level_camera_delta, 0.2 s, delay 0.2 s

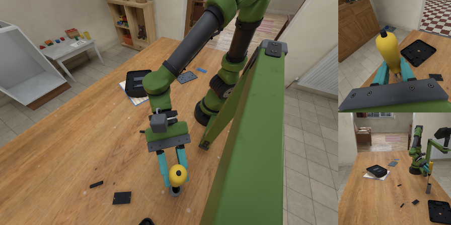R 15 301 34, 20 53 -82, -97 0 -24, 33. Camera 537, 0 81 59, 100 0 0

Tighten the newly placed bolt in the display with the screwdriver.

R470497573499520500490
